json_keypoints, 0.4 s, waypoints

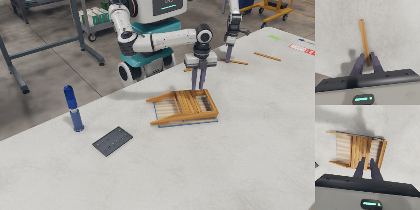R 528 -146 139, -1 0 -100, 50 87 0, 22. L 314 361 12, 0 0 -100, 51 -86 0, 29. Base. Camera 1158 -874 809, -61 48 -63, 62 78 0
{"right": {"points": [528.9, -146.9, 259.0, 517.1, -164.4, 139.1, 537.9, -128.2, 139.0]}, "left": {"points": [313.9, 360.7, 132.5, 326.1, 340.4, 12.3, 301.4, 382.2, 12.6]}, "base": [0.0, 0.0, 0.000]}

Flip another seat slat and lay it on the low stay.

{"right": {"points": [528.8, -147.0, 259.1, 517.1, -164.5, 139.1, 537.9, -128.3, 139.1]}, "left": {"points": [313.9, 360.9, 132.8, 324.9, 342.7, 12.8, 302.7, 380.2, 12.9]}, "base": [-0.3, 0.1, 0.000]}
